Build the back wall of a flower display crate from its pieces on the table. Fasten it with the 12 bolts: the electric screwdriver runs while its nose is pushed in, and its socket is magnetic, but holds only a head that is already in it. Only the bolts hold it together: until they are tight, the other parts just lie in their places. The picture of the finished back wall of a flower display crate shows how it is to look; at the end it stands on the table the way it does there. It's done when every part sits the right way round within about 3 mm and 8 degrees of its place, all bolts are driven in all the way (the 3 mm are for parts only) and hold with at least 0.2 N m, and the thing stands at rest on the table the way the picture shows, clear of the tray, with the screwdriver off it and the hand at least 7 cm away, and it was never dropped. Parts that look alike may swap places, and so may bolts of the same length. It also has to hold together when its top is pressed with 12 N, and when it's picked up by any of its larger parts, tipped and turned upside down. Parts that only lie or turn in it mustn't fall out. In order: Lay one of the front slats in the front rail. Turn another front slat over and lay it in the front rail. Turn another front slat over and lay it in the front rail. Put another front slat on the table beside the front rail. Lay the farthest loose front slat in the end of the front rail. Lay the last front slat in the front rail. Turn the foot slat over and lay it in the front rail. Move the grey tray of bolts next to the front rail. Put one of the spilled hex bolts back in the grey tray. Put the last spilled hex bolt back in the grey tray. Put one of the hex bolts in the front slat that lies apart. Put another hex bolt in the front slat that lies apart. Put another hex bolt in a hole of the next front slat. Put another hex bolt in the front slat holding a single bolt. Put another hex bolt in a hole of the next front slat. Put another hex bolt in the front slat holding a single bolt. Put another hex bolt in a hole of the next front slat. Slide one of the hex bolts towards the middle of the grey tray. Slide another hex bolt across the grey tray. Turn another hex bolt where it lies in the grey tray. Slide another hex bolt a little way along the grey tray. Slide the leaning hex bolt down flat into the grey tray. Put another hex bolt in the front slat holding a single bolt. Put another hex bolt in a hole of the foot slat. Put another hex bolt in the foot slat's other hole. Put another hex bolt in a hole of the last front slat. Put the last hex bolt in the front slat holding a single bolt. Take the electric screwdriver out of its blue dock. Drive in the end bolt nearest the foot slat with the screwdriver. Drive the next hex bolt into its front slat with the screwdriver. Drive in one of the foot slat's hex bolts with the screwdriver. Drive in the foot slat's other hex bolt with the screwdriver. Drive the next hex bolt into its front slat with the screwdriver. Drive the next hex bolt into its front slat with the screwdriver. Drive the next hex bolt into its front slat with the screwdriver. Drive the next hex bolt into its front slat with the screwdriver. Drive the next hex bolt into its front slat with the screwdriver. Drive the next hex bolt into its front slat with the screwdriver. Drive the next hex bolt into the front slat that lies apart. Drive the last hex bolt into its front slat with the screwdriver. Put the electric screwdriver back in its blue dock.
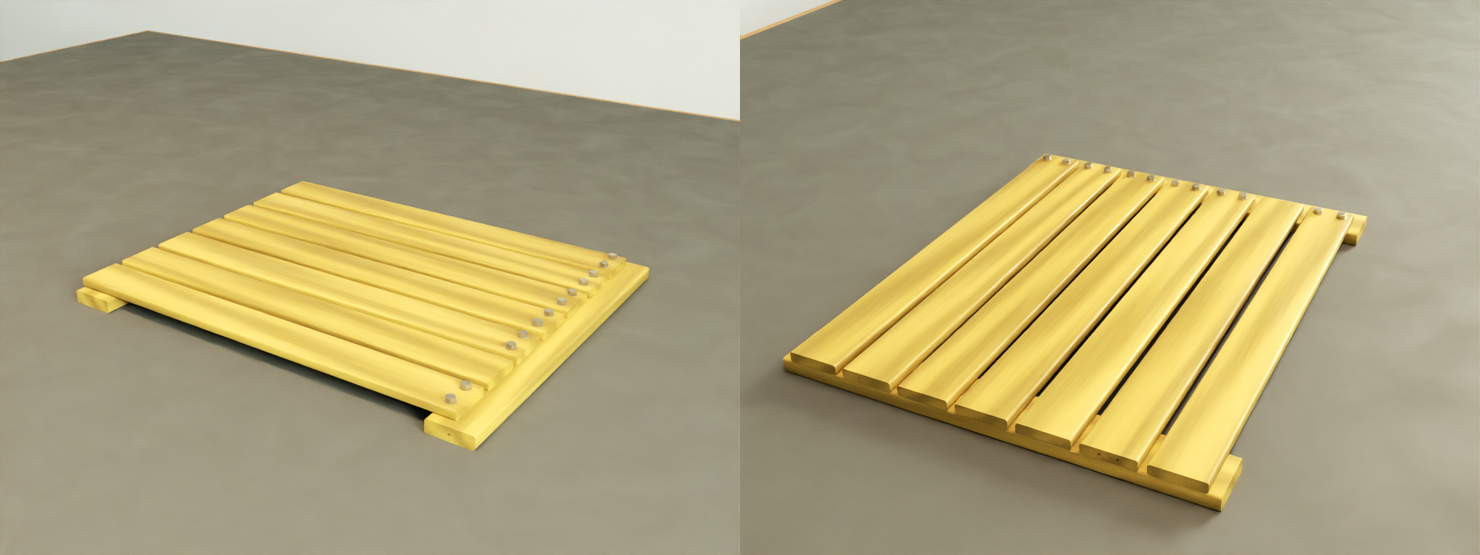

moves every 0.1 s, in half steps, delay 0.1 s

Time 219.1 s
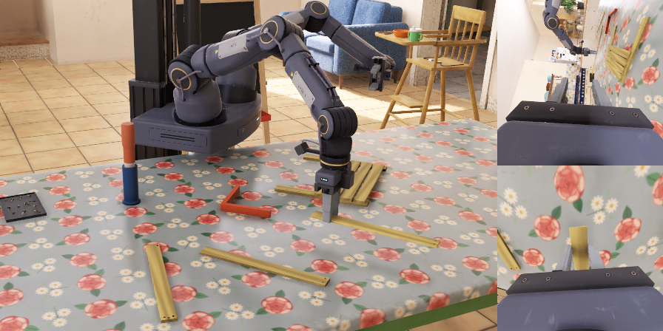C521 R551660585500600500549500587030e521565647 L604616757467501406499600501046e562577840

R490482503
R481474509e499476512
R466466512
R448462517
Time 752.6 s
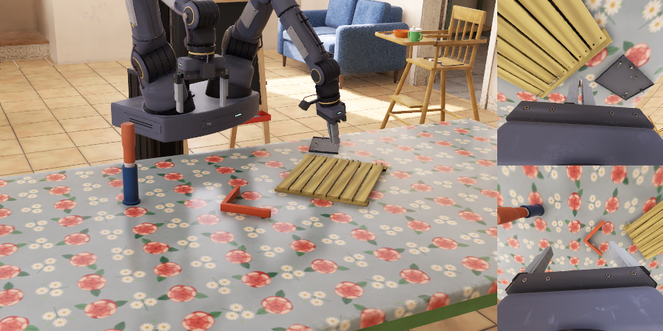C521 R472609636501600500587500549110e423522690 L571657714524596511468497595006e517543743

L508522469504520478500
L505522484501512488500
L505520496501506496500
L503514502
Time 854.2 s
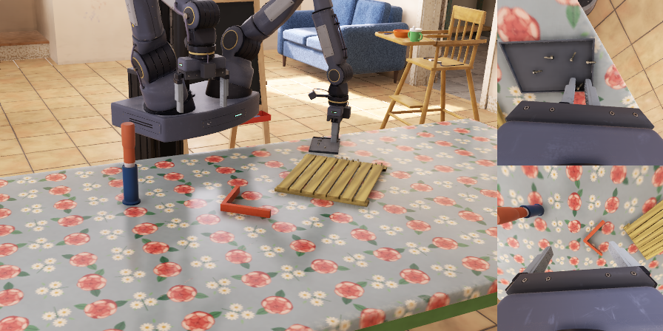C521 R473609636501600500587500549110e423522690 L577671761500600501531499595018e553540781

hold
hold
hold
L499500502500500500482
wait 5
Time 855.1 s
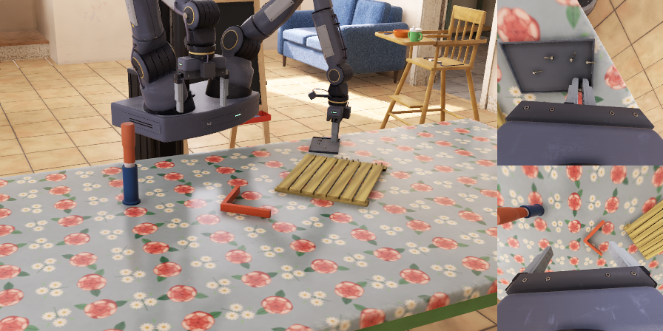C521 R473609636501600500587500549110e423522690 L577671761500600501531499595002e553540781

hold
L499496502
L498492503
L493490500500494500500
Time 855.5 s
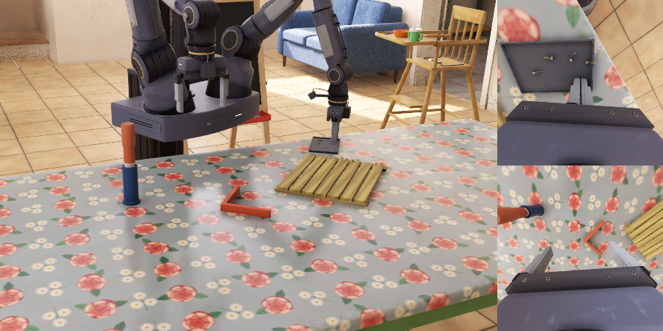C521 R473609636501600500587500549110e423522690 L577671761500600501531499595001e553540781

L485488497501484498500
L476492492501472498500
L470498493500466500500
L474504495500472500500
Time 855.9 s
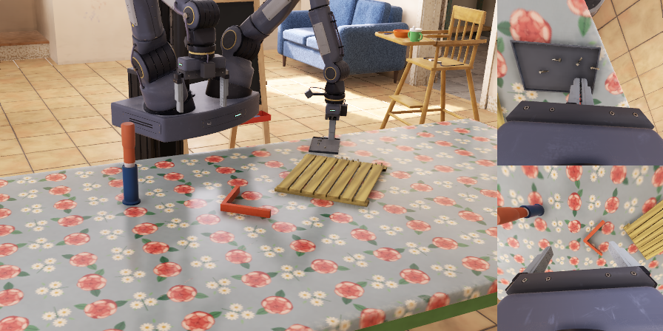C521 R473609636501600500587500549110e423522690 L573669759500600501516499599002e550538779

L484508498500484500500
L493508500498492499500
L499506502
L500504503
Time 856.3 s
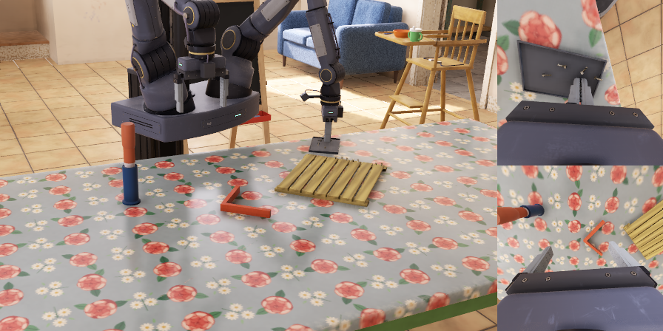C521 R473609636501600500587500549110e423522690 L571670759500600501505499600002e548538775

hold
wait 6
L500498500500500500515
L500498500500500500508
hold
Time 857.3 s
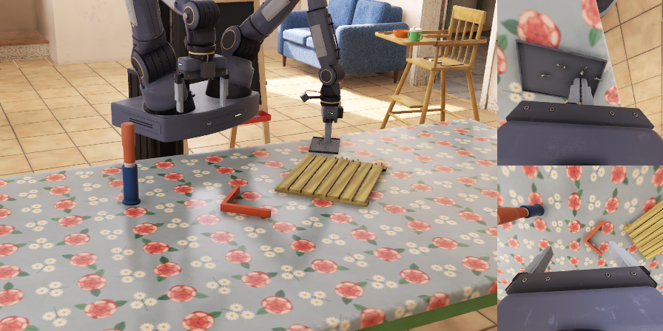C521 R473609636501600500587500549110e423522690 L571671759500600501505499600002e549539775

L499500502
hold
L499494502
L498486503500498500514
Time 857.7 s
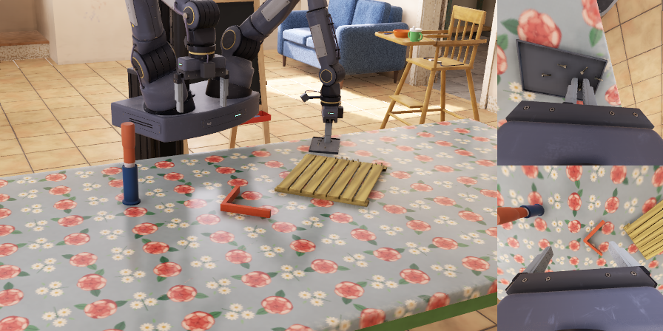C521 R473609636501600500587500549110e423522690 L571671759500600501505499600010e549539775

L498480503500490500500
L498478503500482500500
L495478504500470500500
L492480507500454500500
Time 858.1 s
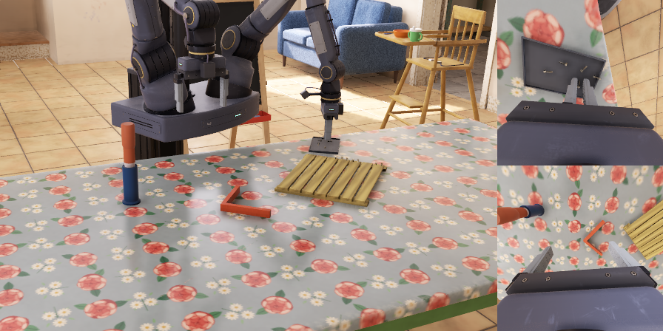C521 R473609636501600500587500549110e423522690 L571668759500600501499499600018e547536776

L493486510500442500500
L493494512500434500500
L493500512500430500500
L495502511500430500500
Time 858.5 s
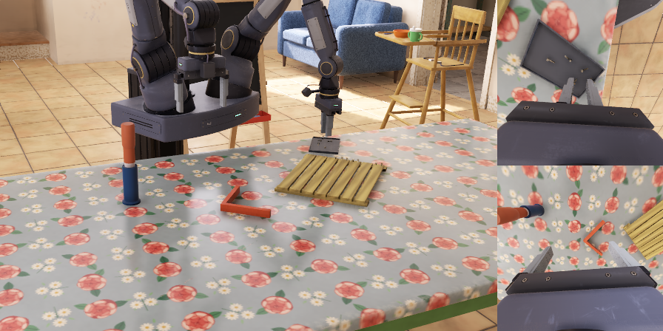C521 R473609636501600500587500549110e423522690 L570665761500600501460499592024e543534775

L493504510500428500500
L492504511500430500500
L493504512500438500500
L496504509500450500500
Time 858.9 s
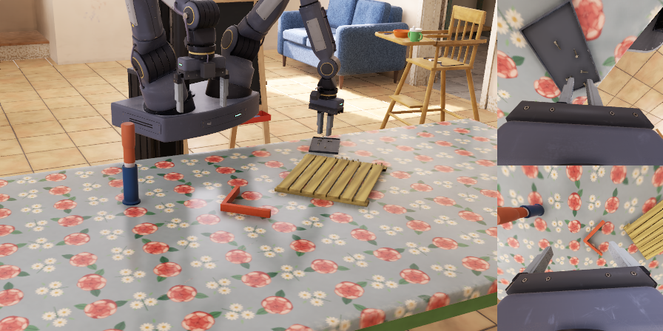C521 R473609636501600500587500549110e423522690 L568666763499600501419499559024e540534771

L495504506500462500500
L496502505500474500500
hold
L499500502500496500500
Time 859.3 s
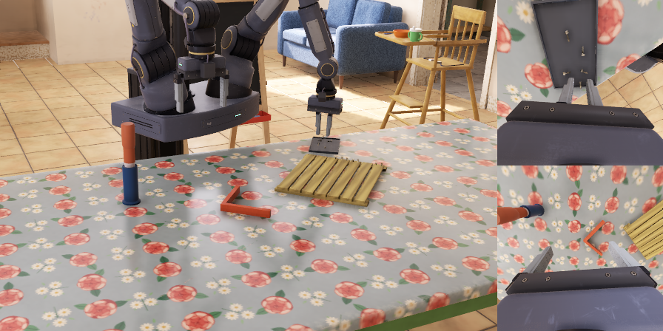C521 R473609636501600500587500549110e423522690 L568666764499600501406499533024e539535769

hold
hold
L499498502
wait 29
L499500502500500500488
L499504502498496499500
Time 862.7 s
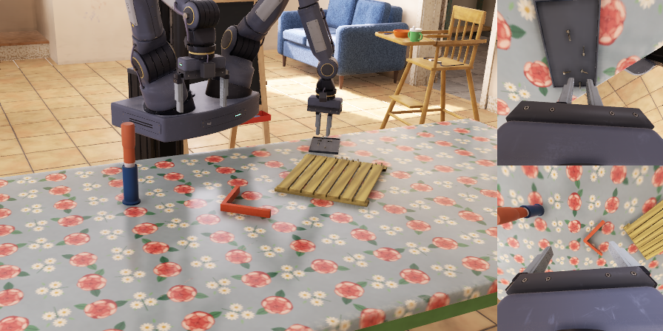C521 R473609636501600500587500549110e423522690 L567666764499600501405499531024e539535768

L500508503498490499500
L500510503498488499500
L500510503498490499500
L499510502
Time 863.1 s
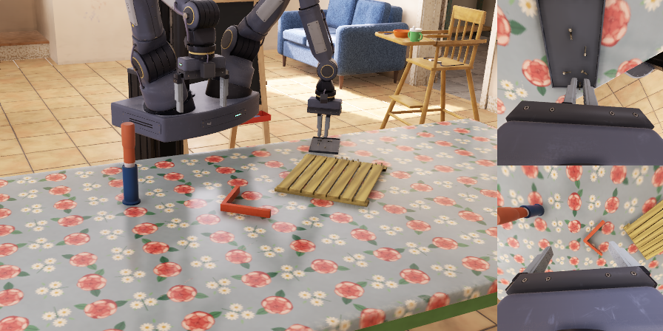C521 R473609636501600500587500549110e423522690 L568668764500600500403500526012e540536768

L499510502500498500500
L502508501
L502506501
L500506503
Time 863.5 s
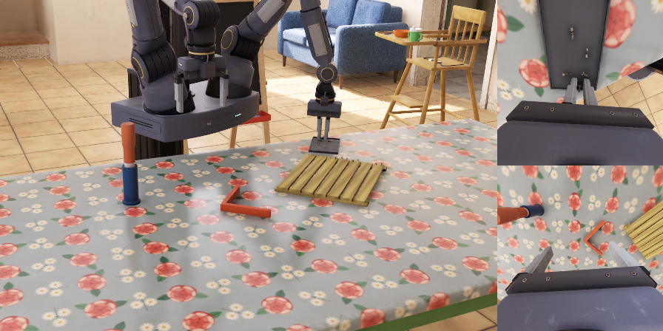C521 R473609636501600500587500549110e423522690 L568670764500600500403500523012e542537768

L498506503
L498504503
L499500502
hold
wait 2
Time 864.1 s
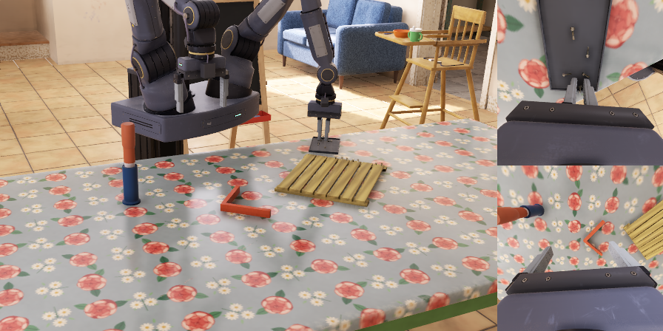C521 R473609636501600500587500549110e423522690 L568671764500600500403500524012e543538767

hold
hold
hold
L499500502500500500488
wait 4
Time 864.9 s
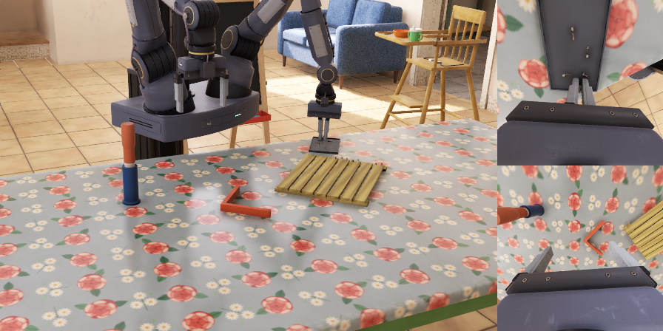C521 R473609636501600500587500549110e423522690 L568671764500600500403500524006e543538767

L499496502
L497492500
L499486492500496500500
L500486483500488500500
L505490474500480500500
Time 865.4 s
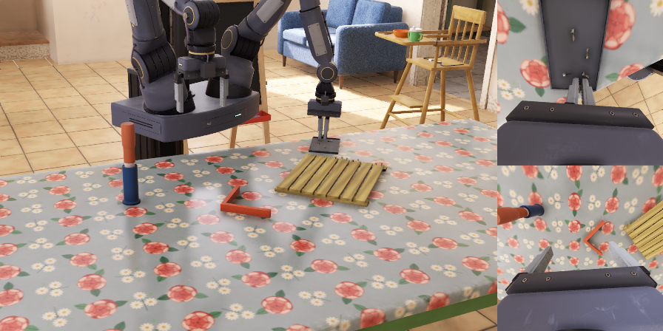C521 R473609636501600500587500549110e423522690 L568669763500600500402500522006e541537767

L508496466500476500500
L508500462500474500500
L506502465500476500500
L506504475498482499500
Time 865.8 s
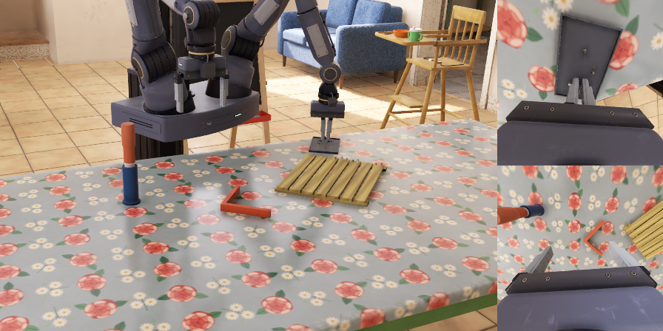C521 R473609636501600500587500549110e423522690 L569669756499600501400499504006e537538761

L505508486498490499500
L501510496
L498508499
L499504502500500500500
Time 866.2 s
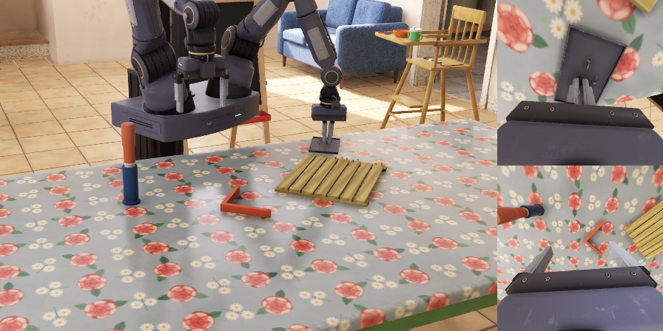C521 R473609636501600500587500549110e423522690 L570670753500600500400500498006e536541757

L499500502
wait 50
L499500502500500500514
L499500502500500500506
hold
hold
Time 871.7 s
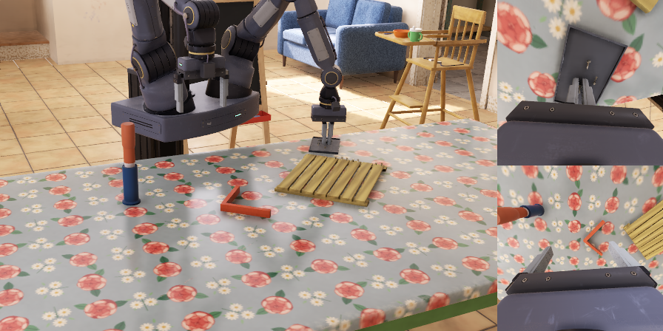C521 R473609636501600500587500549110e423522690 L570671753500600500400500498006e536541757

hold
hold
L500494503
L500488503
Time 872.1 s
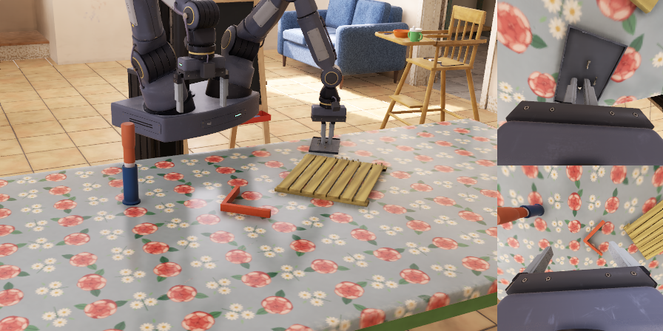C521 R473609636501600500587500549110e423522690 L570671753500600500400500498012e536541757

L499476502494500501504
L497460500490502500500
L496440499480504500500
L494422495470508500500
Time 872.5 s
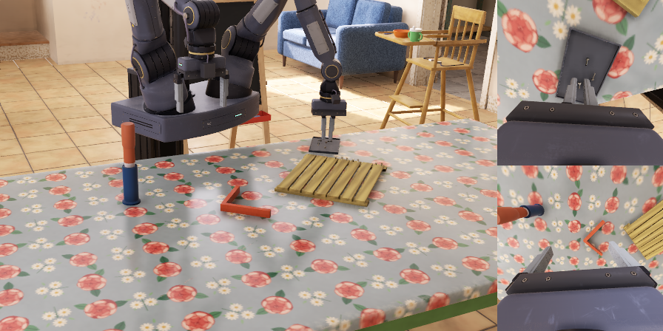C521 R473609636501600500587500549110e423522690 L569665753500600496400500499012e535537761

L491420496459510502500
L487432498450512503500
L486450499445514504500
L486480499448514504500e547514611
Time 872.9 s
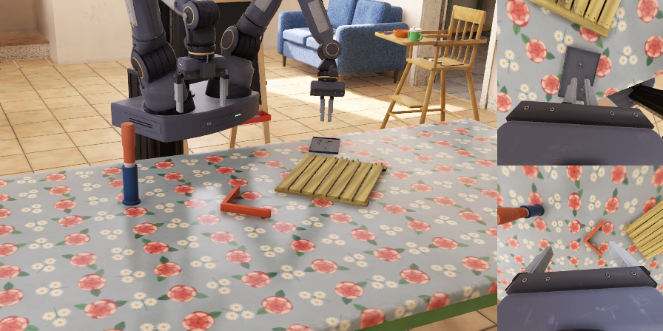C521 R473609636501600500587499549110e423522690 L567649752497594465400499507016e537526788

L487504498451512506500
L487530498448512509500
L487550501447514508500
L488562499455510507500
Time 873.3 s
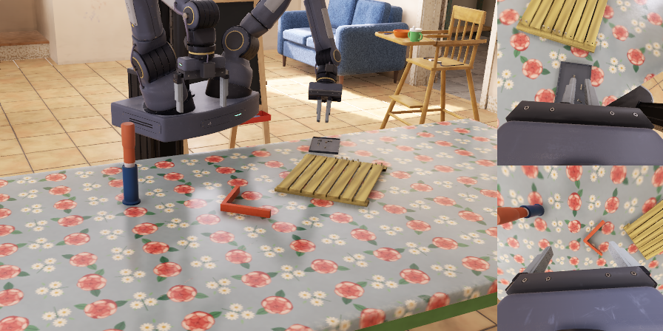C521 R473609636501600500587499549110e423522690 L564652751488575435401498516016e549532807

L490562497466508505500
L490550500478506503500
L493536502489502502500
L493520502494500501500
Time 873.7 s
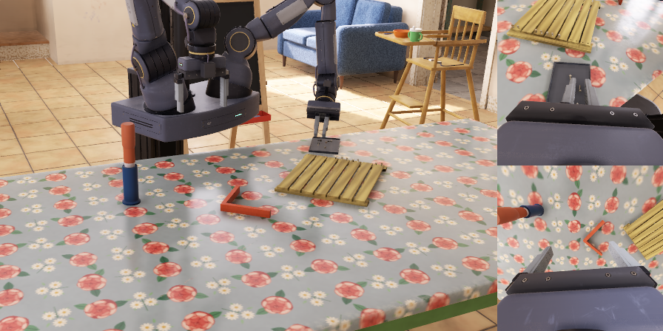C521 R473609636501600500587500549110e423522690 L563663751482558421402499522016e566552813

L494512501
L497504500500500500500
hold
hold
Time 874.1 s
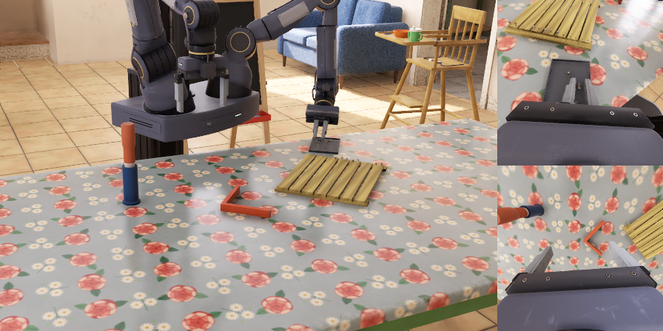C521 R473609636501600500587500549110e423522690 L562666751482557420402499522016e569556814

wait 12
L500498500500500500497
L499500502
L500504503500502500507
L500508503
L500510503501502498500
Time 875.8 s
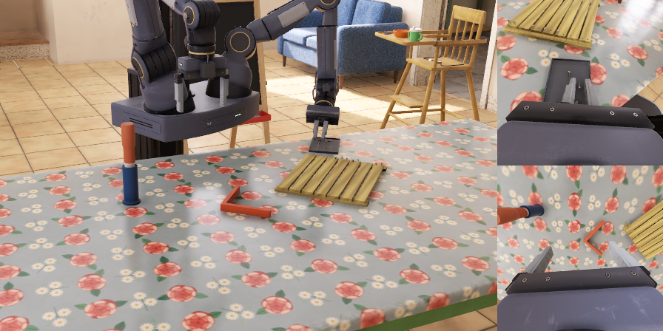C521 R473609636501600500587500549110e423522690 L563666751481557420403499522015e569556814

L499510502
L497508500
L497506500
L499504502
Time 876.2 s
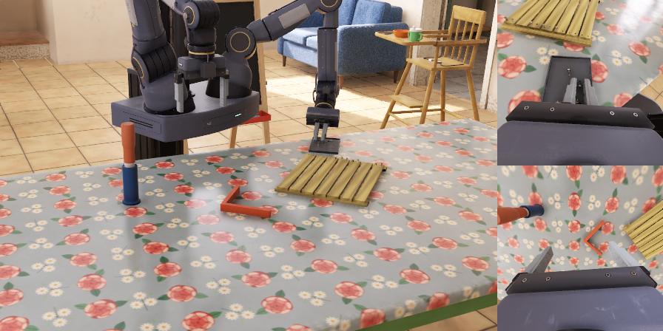C521 R473609636501600500587500549110e423522690 L562669751481558421403500523013e570558814

L499504502
L499498502
hold
hold
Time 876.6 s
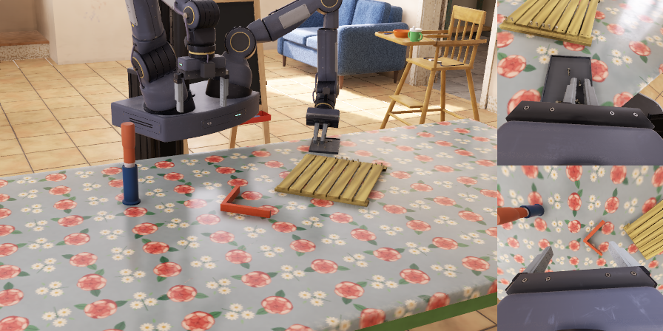C521 R473609636501600500587500549110e423522690 L563669751481558420403500523013e570559814

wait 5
L500500500500500500487
hold
hold
hold
hold
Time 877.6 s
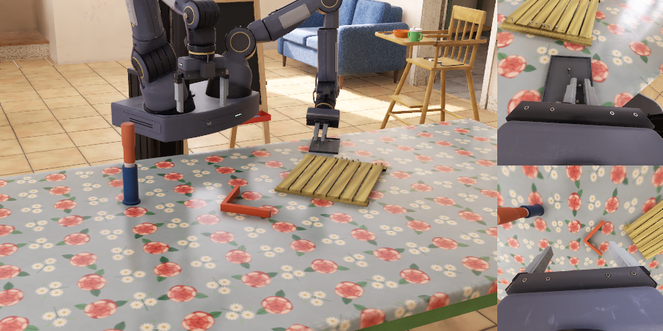C521 R473609636501600500587500549110e423522690 L563669751481558421403500523007e570558814

hold
L497496500
L497490500
L497484500
L499482502
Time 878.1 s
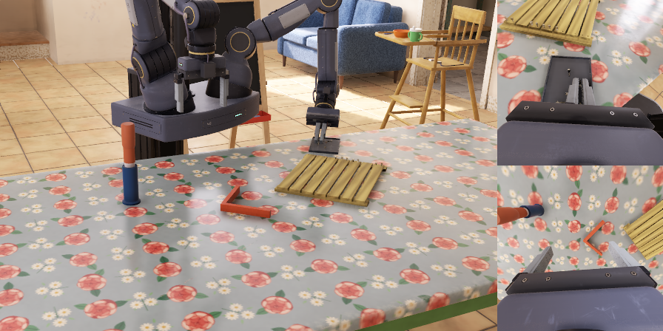C521 R473609636501600500587500549110e423522690 L563668751481558421403500523006e569558814

L499482502
hold
hold
L500498500
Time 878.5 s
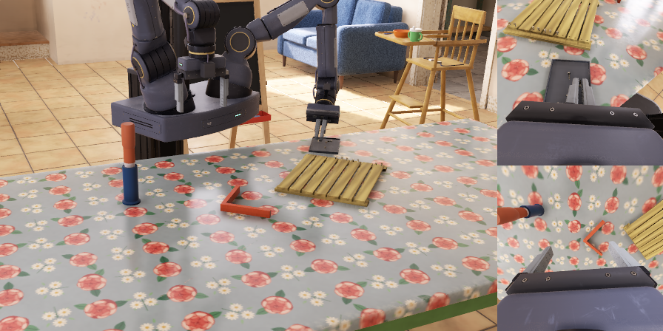C521 R473609636501600500587500549110e423522690 L562665751481558421403500523006e568555814

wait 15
L497496500
L497492498501502498500
L498486493507506498500
L498480486515512496500
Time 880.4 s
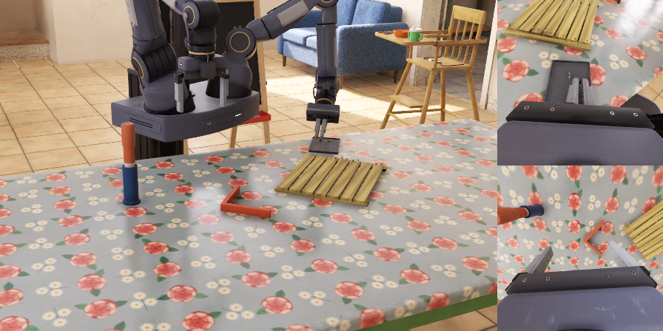C521 R473609636501600500587500549110e423522690 L562664751481558421403500523006e567554814

L497476478526522492500
L495474469534532488500
L496476462537536483500
L497480453542540476500
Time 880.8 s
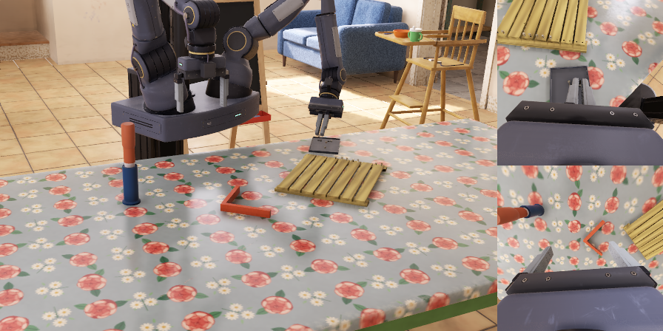C521 R473609636500600500587500549110e423522690 L562660746473571435407500538006e561544803

L499484450543542472500
L499486450542544469500
L501488451540544465500
L502490450538544461500
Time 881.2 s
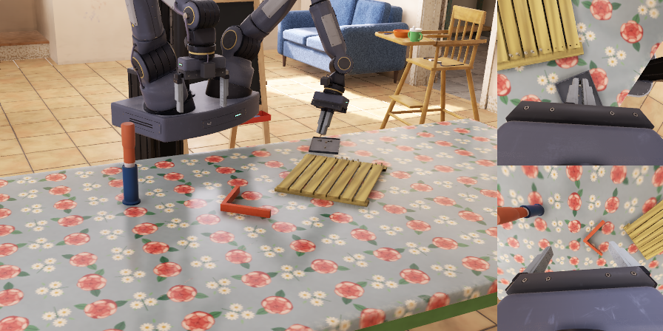C521 R473609636500600500587500549110e423522690 L562657736474591468423500564006e547535780

L502496450534544458500
L505500449529544457500
L508504449526542455500
L510506445523544452500
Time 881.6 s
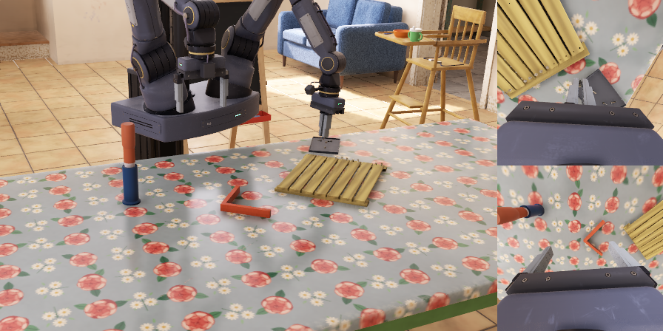C521 R473609636501600500587500549110e423522690 L563656726497600497447501585006e528535758

L508510449518542456500
L507512453514538458500
L506516462508528466500
L504520471505522474500
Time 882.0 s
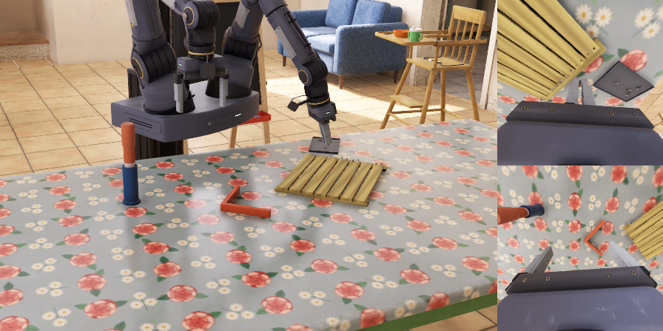C521 R472609636501600500587500549110e423522690 L565658714530595507475501597006e507542742

L503522482502514484500
L501520496500508493500
L500514503
L499510504
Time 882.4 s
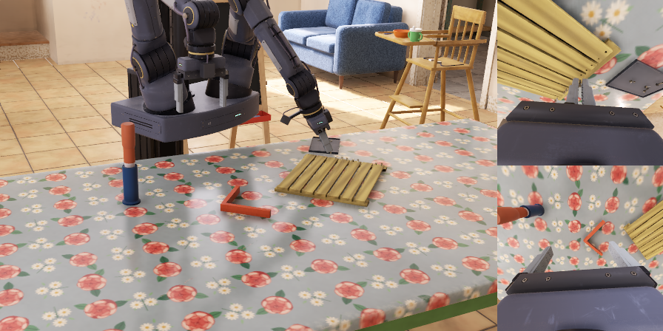C521 R472609636501600500587500549110e423522690 L566662710543590505486501599006e498549735

L500506503
hold
hold
hold
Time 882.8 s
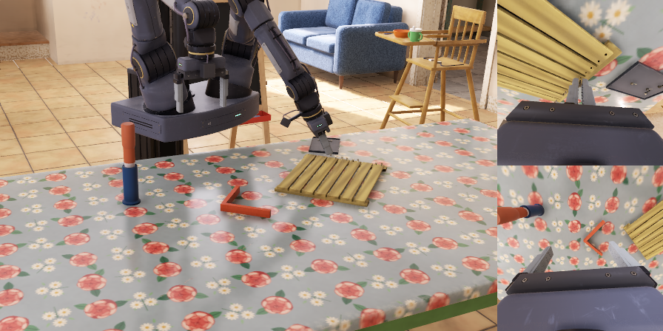C521 R472609636501600500587499549110e423522690 L566664710543590505486501599006e499550735

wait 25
L499500502
L500504503
L502506501
L502506501
hold
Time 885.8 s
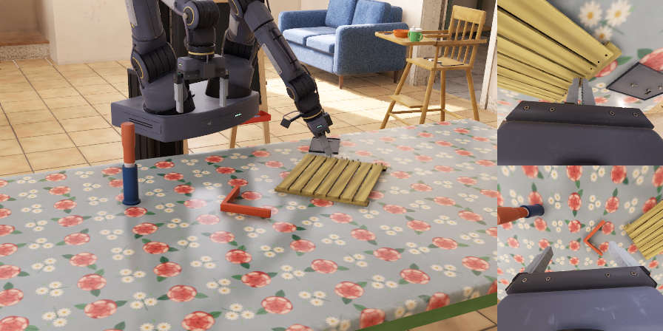C521 R472609636501600500587500549110e423522690 L566664710543590505486501599006e499551734

hold
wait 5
L499500504
hold
hold
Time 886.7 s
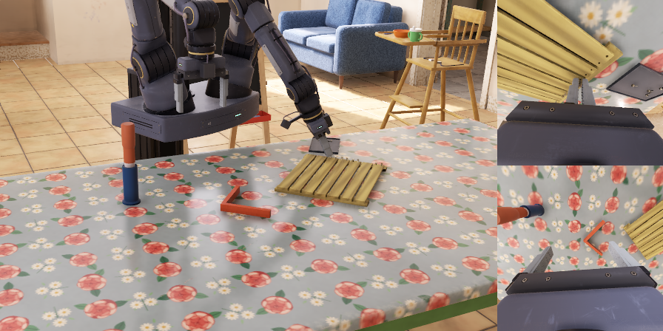C521 R472609636501600500587500549110e423522690 L566665710543590505486501599006e499551734

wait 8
L498502503
L498504503
L499504502
L499504502
L499506502
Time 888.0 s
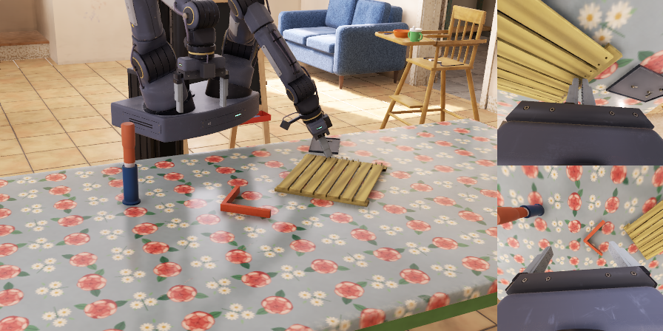C521 R472609636501600500587499549110e423522690 L566666710543590505486501599006e499552734

L500506503
L500506503
hold
hold
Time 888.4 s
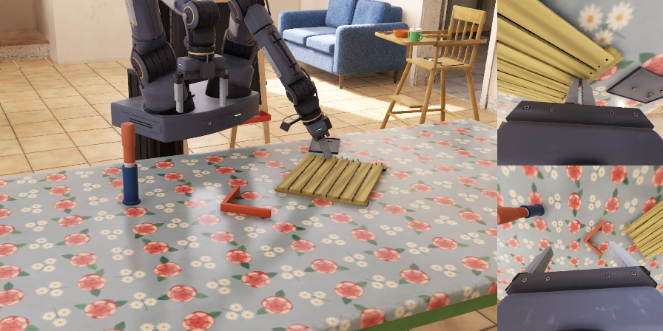C521 R472609636501600500587499549110e423522690 L566667710543590505486501599006e499552733

L500500503
hold
hold
hold
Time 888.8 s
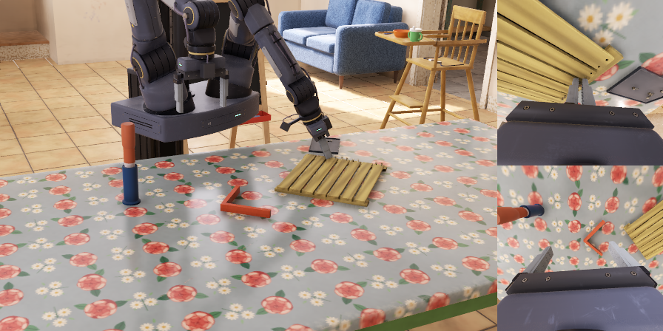C521 R473610636501600500587500549110e423522690 L566667710543590505486501599006e499552733

hold
hold
hold
hold
hold
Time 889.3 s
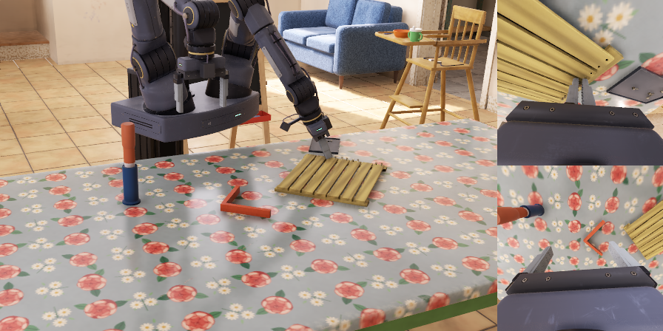C521 R472609636501600500587499549110e423522690 L566667710543590505486501599006e499552733

hold
hold
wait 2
L500500503500500500515
L500500503500500500506
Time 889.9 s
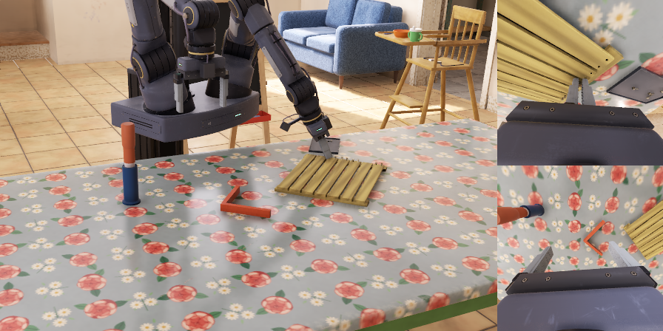C521 R472609636501600500587499549110e423522690 L566667710543590505486501599006e499552733

hold
hold
L499496504
L497490500
